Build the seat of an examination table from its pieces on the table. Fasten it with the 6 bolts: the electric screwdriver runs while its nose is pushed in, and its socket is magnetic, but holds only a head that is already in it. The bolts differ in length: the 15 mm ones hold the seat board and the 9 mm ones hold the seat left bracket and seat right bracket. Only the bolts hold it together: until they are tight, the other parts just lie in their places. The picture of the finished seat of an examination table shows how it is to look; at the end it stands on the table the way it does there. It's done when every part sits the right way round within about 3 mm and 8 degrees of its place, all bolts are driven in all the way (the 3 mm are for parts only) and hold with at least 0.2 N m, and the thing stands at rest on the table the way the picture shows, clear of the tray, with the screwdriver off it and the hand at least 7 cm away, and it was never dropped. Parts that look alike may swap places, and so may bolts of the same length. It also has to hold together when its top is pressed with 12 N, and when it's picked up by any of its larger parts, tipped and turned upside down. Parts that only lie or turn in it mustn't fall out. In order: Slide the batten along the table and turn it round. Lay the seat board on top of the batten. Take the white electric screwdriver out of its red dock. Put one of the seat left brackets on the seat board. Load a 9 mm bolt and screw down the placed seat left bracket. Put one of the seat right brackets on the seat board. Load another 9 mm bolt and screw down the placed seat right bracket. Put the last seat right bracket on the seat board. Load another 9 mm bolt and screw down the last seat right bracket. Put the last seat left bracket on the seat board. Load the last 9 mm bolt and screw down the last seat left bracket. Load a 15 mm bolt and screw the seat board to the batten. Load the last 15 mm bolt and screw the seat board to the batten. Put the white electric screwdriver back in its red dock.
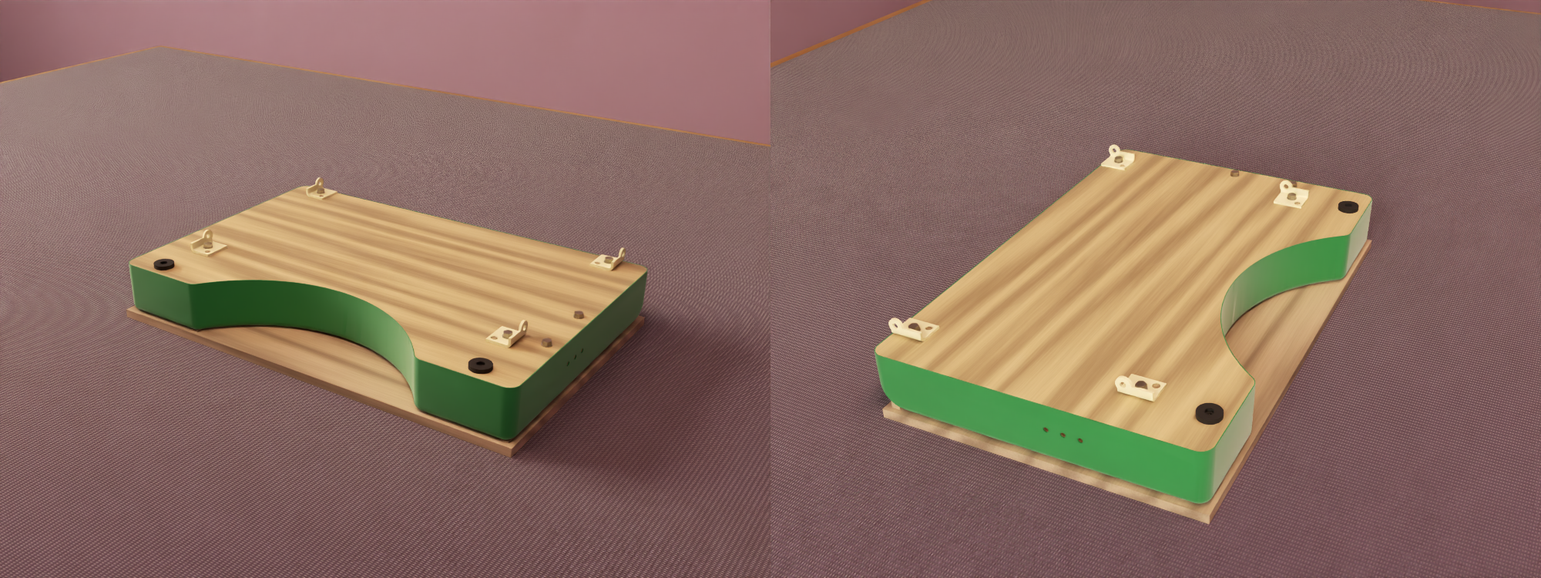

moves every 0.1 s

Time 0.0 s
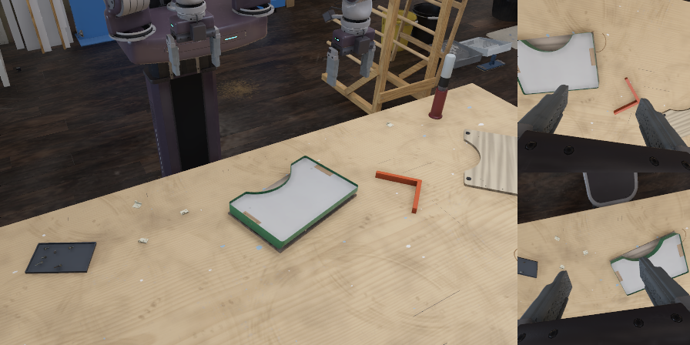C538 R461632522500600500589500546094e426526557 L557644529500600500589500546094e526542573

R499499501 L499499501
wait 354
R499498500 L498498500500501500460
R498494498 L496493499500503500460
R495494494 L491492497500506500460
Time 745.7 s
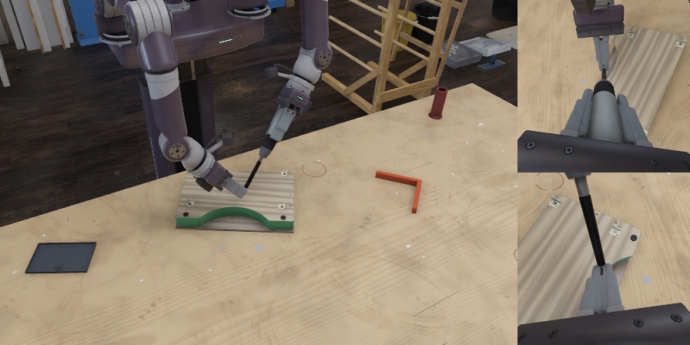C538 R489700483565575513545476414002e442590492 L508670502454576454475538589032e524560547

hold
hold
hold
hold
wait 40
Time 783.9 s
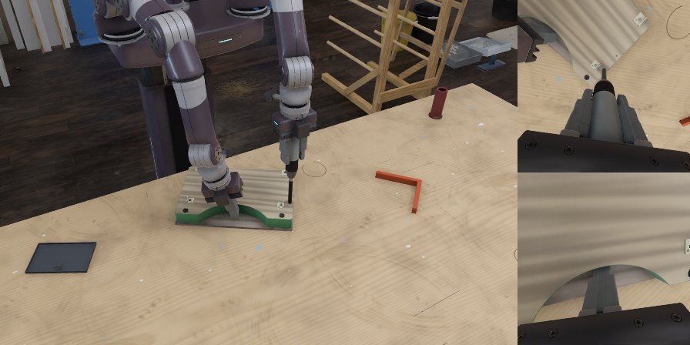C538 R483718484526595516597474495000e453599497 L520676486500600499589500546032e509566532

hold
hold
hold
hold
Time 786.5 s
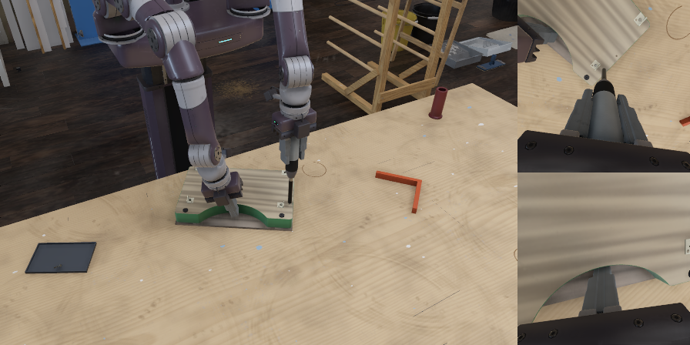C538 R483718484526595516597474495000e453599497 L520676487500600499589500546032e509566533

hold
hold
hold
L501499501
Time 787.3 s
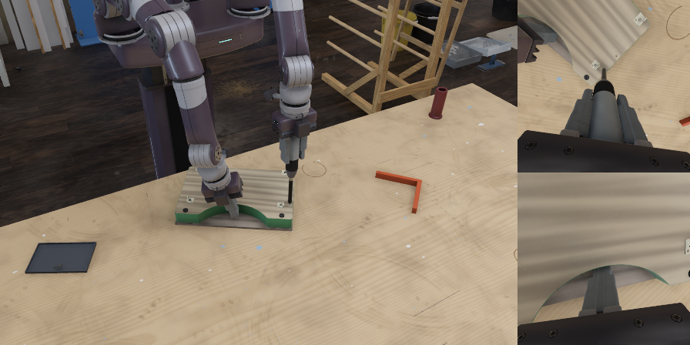C538 R483718484526595516597474495000e453599497 L520676487500600498589501546032e509566533

hold
hold
hold
hold
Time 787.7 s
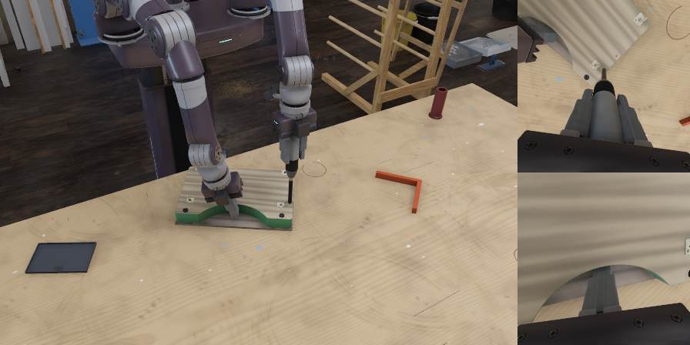C538 R483718484526595516597474495000e453599497 L520676487500600498589501546032e509566533

hold
hold
hold
hold
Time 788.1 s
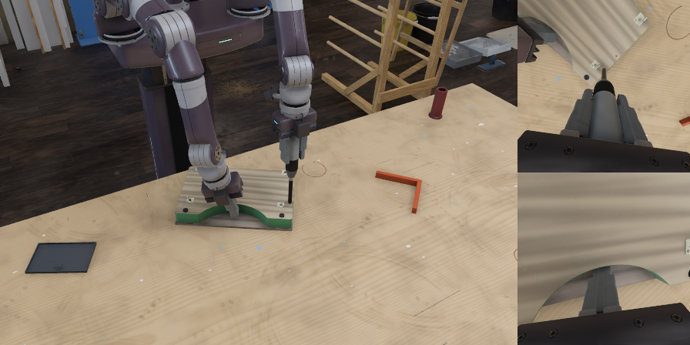C538 R483718484526595516597474495000e453599497 L520676487500600498589501546032e509566533

hold
hold
hold
hold
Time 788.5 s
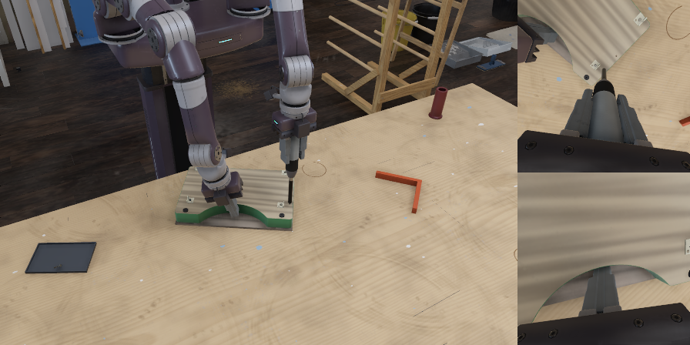C538 R483718484526595516597474495000e453599497 L520676487500600498589501546032e509566533

hold
hold
hold
hold
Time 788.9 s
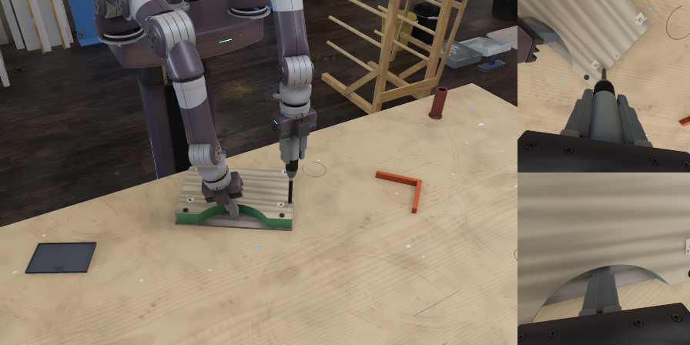C538 R483718484526595516597474495000e453599497 L520676487500600498589500546032e509566533

hold
hold
hold
hold
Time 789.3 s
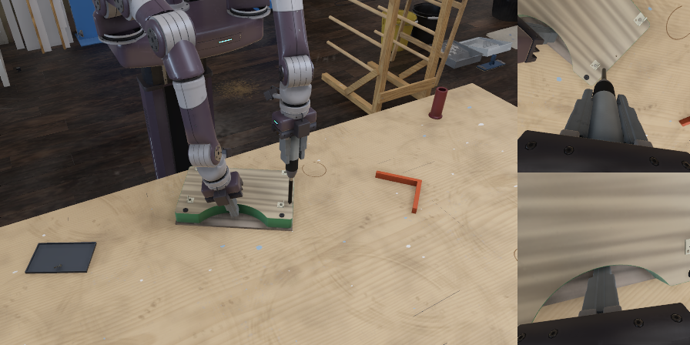C538 R483718484526595516597474495000e453599497 L520676487500600498589500546032e509566533

hold
hold
hold
hold
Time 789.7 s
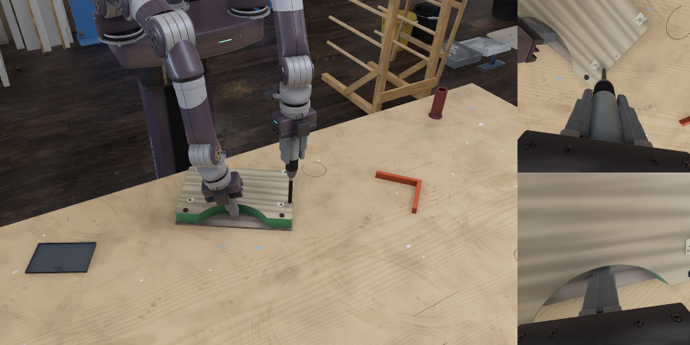C538 R483718484526595516597474495000e453599497 L520676487500600498589500546032e509566533

hold
hold
hold
hold
hold
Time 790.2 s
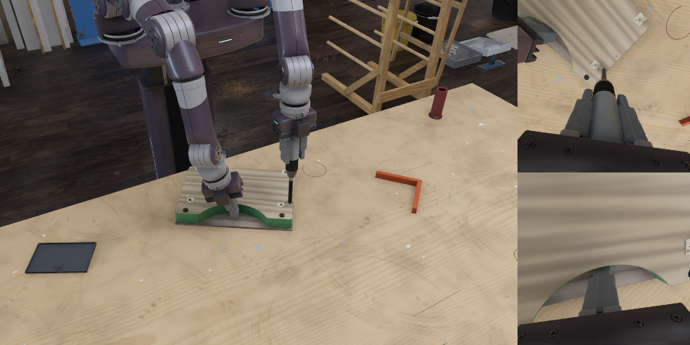C538 R483718484526595516597474495000e453599497 L520676487500600498589500546032e509566533

hold
hold
hold
hold
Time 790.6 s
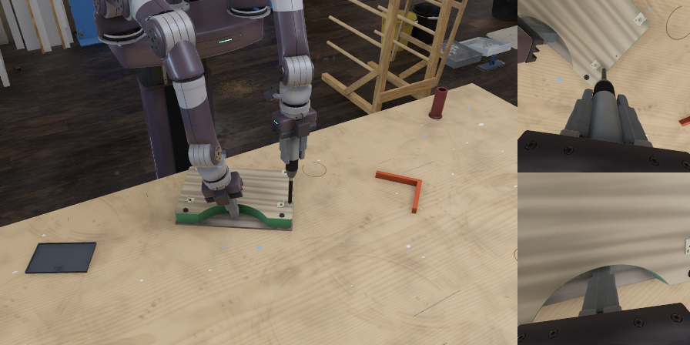C538 R483718484526595516597474495000e453599497 L520676487500600499589500546032e509566533

hold
hold
hold
hold
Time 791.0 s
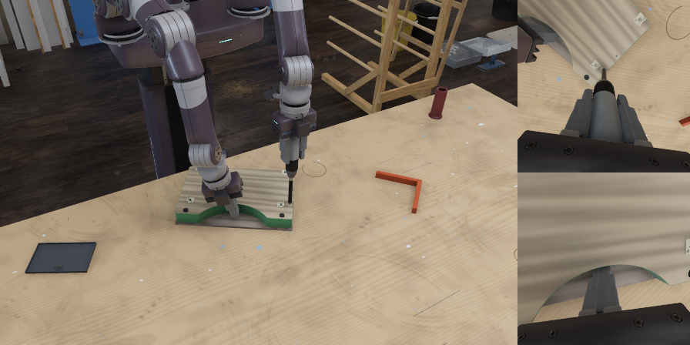C538 R483718484526595516597474495000e453599497 L520676487500600499589500546032e509566533

hold
hold
hold
hold
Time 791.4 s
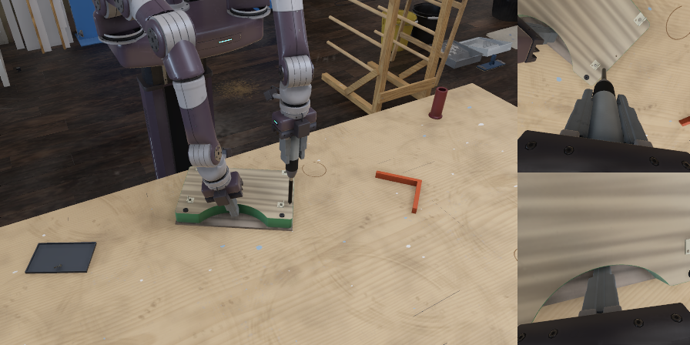C538 R483718484526595516597474495000e453599497 L520676487500600499589500546032e509566533

hold
hold
hold
hold
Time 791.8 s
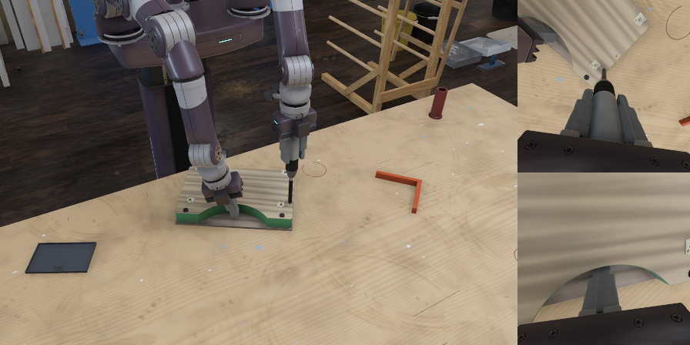C538 R483718484526595516597474495000e453599497 L520676487500600499589500546032e509566533

hold
hold
hold
hold
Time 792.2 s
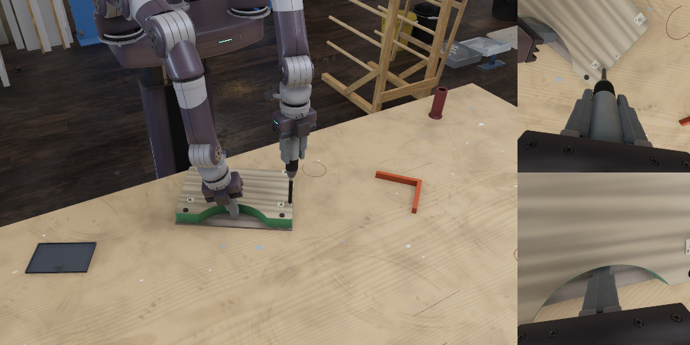C538 R483718484526595516597474495000e453599497 L520676487500600499589500546032e509566533

hold
hold
hold
hold
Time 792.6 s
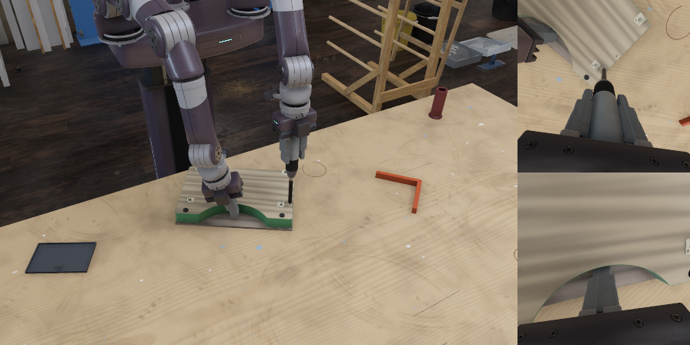C538 R483718484526595516597474495000e453599497 L520676487500600499589500546032e509566533

hold
hold
hold
hold
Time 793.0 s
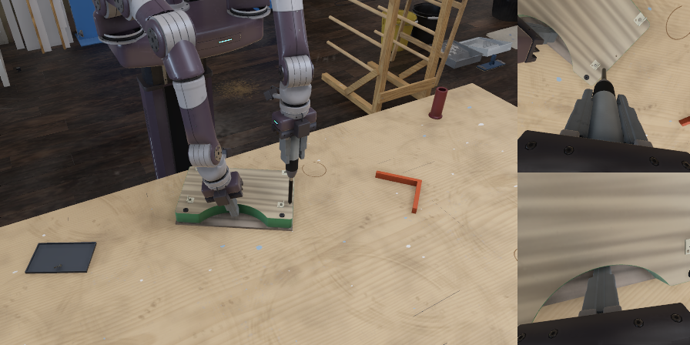C538 R483718484526595516597474495000e453599497 L520676487500600499589500546032e509566533

hold
hold
hold
hold
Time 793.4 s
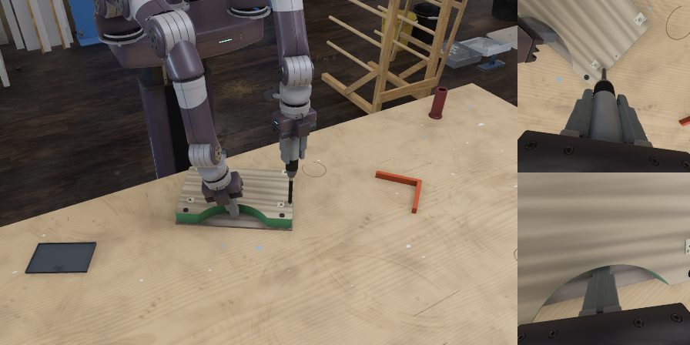C538 R483718484526595516597474495000e453599497 L520676487500600499589500546032e509566533

hold
hold
hold
hold
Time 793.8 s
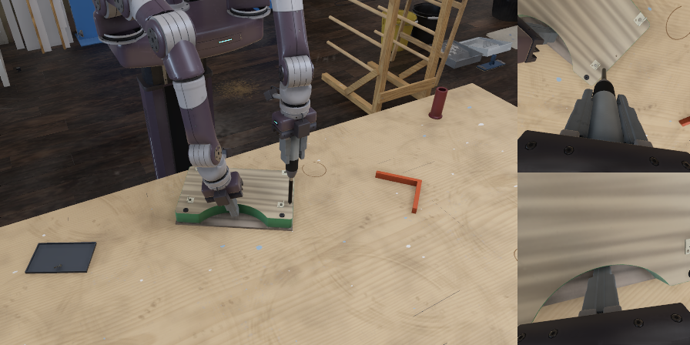C538 R483718484526595516597474495000e453599497 L520676487500600499589500546032e509566533

hold
hold
hold
hold
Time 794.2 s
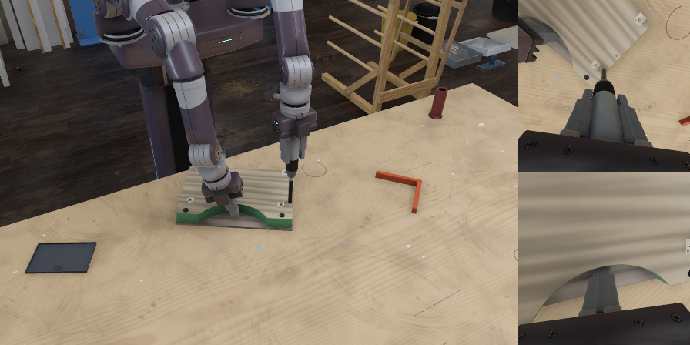C538 R483718484526595516597474495000e453599497 L520676487500600499589500546032e509566533

hold
hold
hold
hold
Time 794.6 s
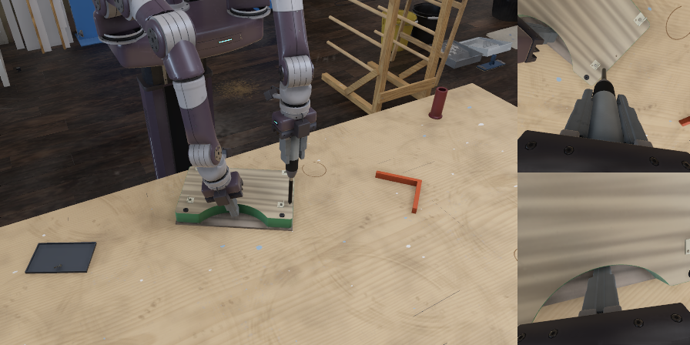C538 R483718484526595516597474495000e453599497 L520676487500600499589500546032e509566533

hold
hold
hold
hold
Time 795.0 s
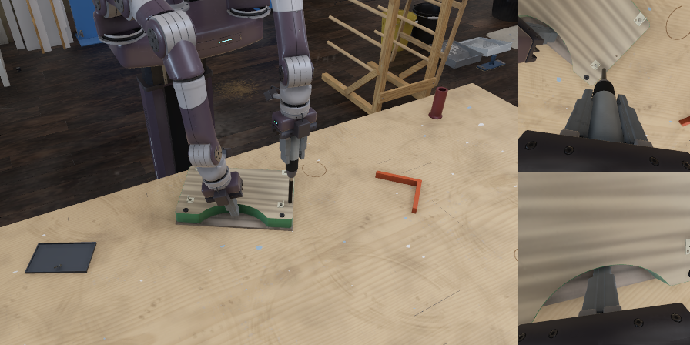C538 R483718484526595516597474495000e453599497 L520676487500600499589500546032e509566533

hold
hold
hold
hold
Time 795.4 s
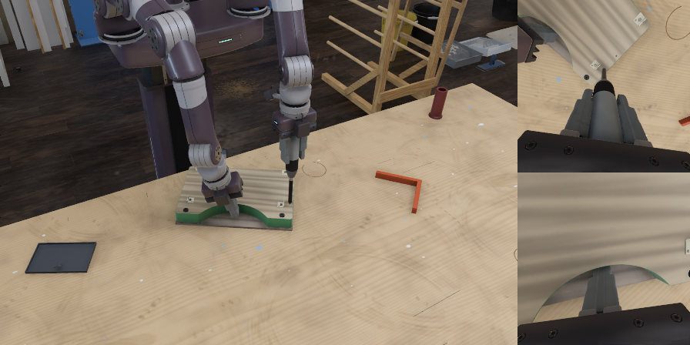C538 R483718484526595516597474495000e453599497 L520676487500600499589500546032e509566533

hold
hold
hold
hold
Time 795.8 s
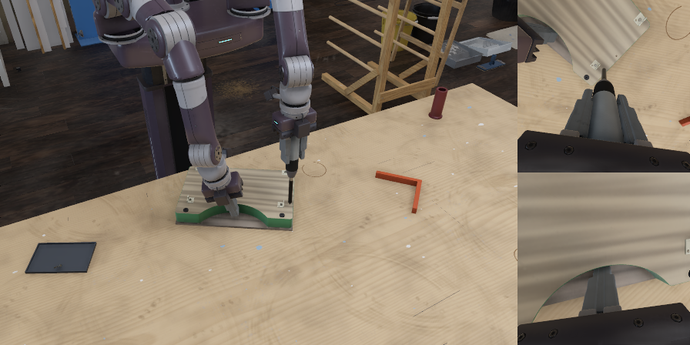C538 R483718484526595516597474495000e453599497 L520676487500600499589500546032e509566533

hold
hold
hold
hold
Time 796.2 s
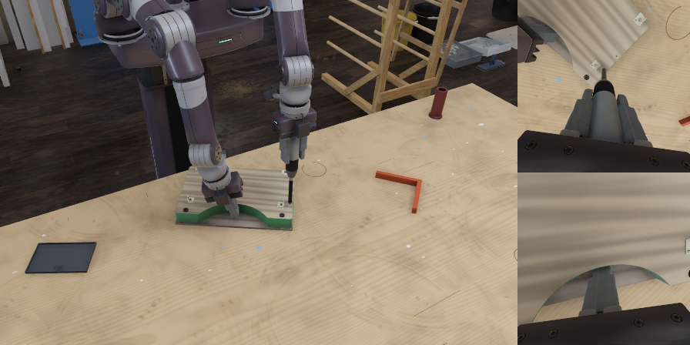C538 R483718484526595516597474495000e453599497 L520676487500600499589500546032e509566533

hold
hold
hold
hold
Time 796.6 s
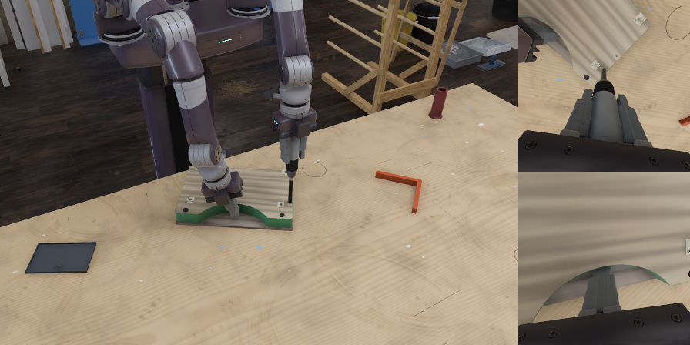C538 R483718484526595516597474495000e453599497 L520676487500600499589500546032e509566533

hold
hold
hold
hold
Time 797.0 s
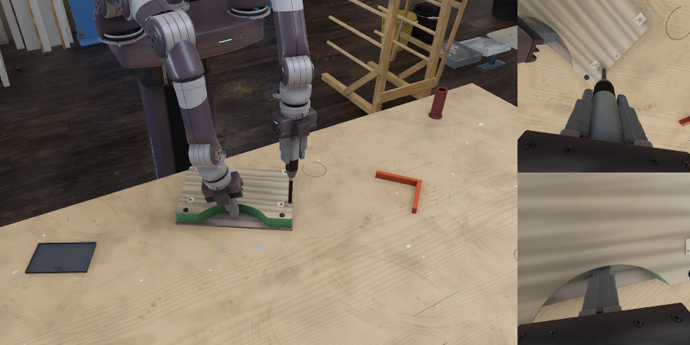C538 R483718484526595516597474495000e453599497 L520676487500600499589500546032e509566533

hold
hold
hold
hold
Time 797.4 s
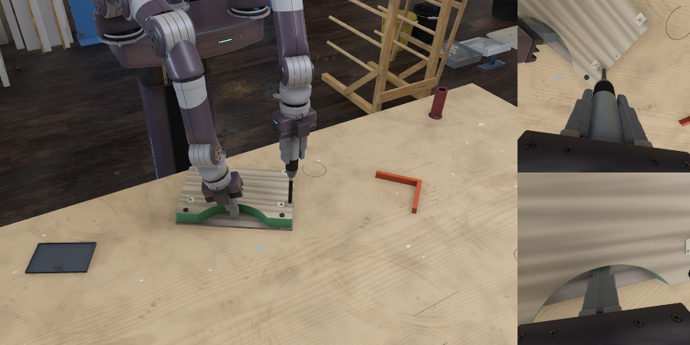C538 R483718484526595516597474495000e453599497 L520676487500600499589500546032e509566533

hold
hold
hold
hold
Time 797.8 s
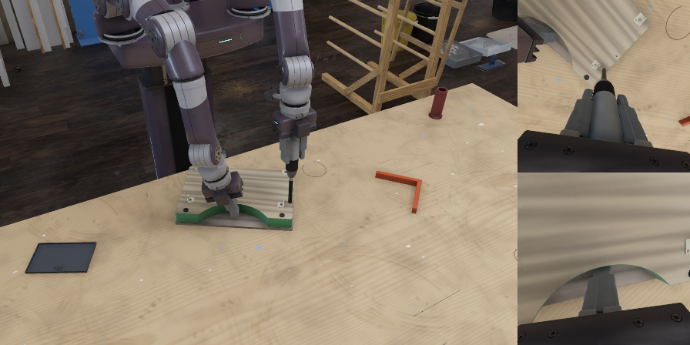C538 R483718484526595516597474495000e453599497 L520676487500600499589500546032e509566533

hold
R501504503
R501504504
R501505505
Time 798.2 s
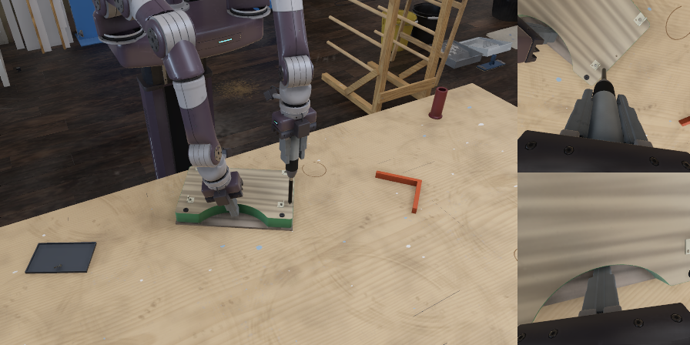C538 R483718484526595516597474495000e453599497 L520676487500600499589500546032e509566533

hold
hold
hold
hold
